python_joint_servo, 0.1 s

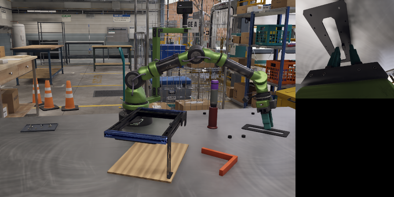R joints -21 61 14 55 -41 62 23, 564 268 21, 26 0 -97, 0 100 0, 30. Camera 859 -1052 431, -58 78 -22, 80 60 0
arm.servo_j([-0.373, 1.073, 0.242, 0.965, -0.709, 1.076, 0.402])
arm.gripper.move(0.030)

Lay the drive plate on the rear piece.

arm.servo_j([-0.373, 1.076, 0.241, 0.966, -0.708, 1.071, 0.405])
